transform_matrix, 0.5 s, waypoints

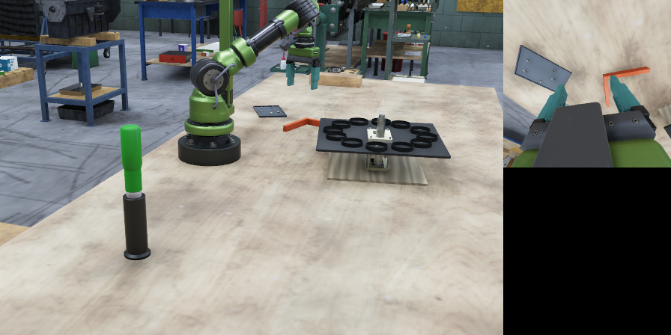R 142 481 121, 0 0 -100, 93 -36 0, 84. Camera 563 -1418 504, -28 90 -33, 95 30 1
matrix: 0.356 0.934 -0.002 0.142 0.934 -0.356 -0.001 0.481 -0.002 -0.001 -1.000 0.121; gripper: 0.084

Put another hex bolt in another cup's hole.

matrix: 0.141 0.990 -0.001 0.080 0.990 -0.141 -0.003 0.517 -0.003 -0.001 -1.000 0.109
